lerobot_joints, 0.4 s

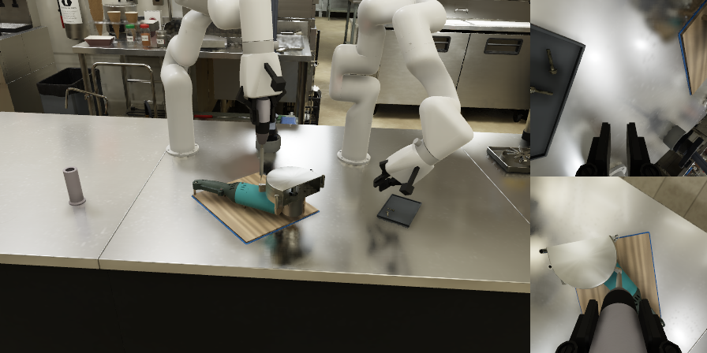R joints 113 21 -87 100 23 68 -8, 489 0 318, 16 10 -98, 50 -87 -1, 38. L joints 9 13 -32 131 33 74 -48, 395 362 85, -27 -57 -77, 2 -81 59, 15. Camera 1468 48 674, -88 -3 -48, -5 100 3
{"right_j1.pos": 112.9, "right_j2.pos": 20.8, "right_j3.pos": -86.6, "right_j4.pos": 100.5, "right_j5.pos": 23.2, "right_j6.pos": 68.3, "right_j7.pos": -8.3, "right_grip.pos": 42, "left_j1.pos": 9.5, "left_j2.pos": 13.2, "left_j3.pos": -32.1, "left_j4.pos": 131.2, "left_j5.pos": 33.1, "left_j6.pos": 73.6, "left_j7.pos": -47.6, "left_grip.pos": 17}

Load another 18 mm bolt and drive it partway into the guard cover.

{"right_j1.pos": 112.9, "right_j2.pos": 20.8, "right_j3.pos": -86.6, "right_j4.pos": 100.3, "right_j5.pos": 23.1, "right_j6.pos": 68.5, "right_j7.pos": -8.2, "right_grip.pos": 0, "left_j1.pos": 13.2, "left_j2.pos": 10.6, "left_j3.pos": -33.4, "left_j4.pos": 132.7, "left_j5.pos": 29.1, "left_j6.pos": 67.6, "left_j7.pos": -27.9, "left_grip.pos": 17}
